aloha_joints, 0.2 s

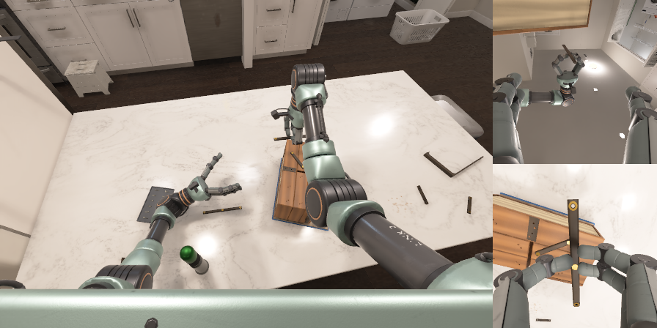R joints 42 -10 67 -9 -109 -5, 617 -157 216, 2 -1 -100, 99 15 1, 4, tips 0 -11 129, 12 11 130, -12 10 130. L joints 9 3 50 121 -77 145, 519 67 153, 46 -84 28, 88 46 -5, 126, tips 0 75 145, 12 -74 147, -12 -74 147. Torso joints 796. Base. Head 0 56. Camera 125 1 785, 56 0 -83, 0 -100 0
[0.166, 0.049, 0.873, 2.116, -1.345, 2.532, 1.00, 0.000, 0.075, 0.145, 0.012, -0.074, 0.147, -0.012, -0.074, 0.147, 0.739, -0.177, 1.177, -0.150, -1.904, -0.083, 0.03, 0.000, -0.011, 0.129, 0.012, 0.011, 0.130, -0.012, 0.010, 0.130, 0.796, 0.000, 0.000, 0.000, 0.001, 0.977]

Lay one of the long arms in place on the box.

[0.166, 0.049, 0.873, 2.116, -1.345, 2.532, 1.00, 0.000, 0.075, 0.145, 0.012, -0.074, 0.147, -0.012, -0.074, 0.147, 0.733, -0.151, 1.194, -0.113, -1.932, -0.280, 0.00, 0.000, -0.008, 0.127, 0.012, 0.009, 0.130, -0.012, 0.009, 0.130, 0.796, 0.000, 0.000, 0.000, 0.001, 0.979]
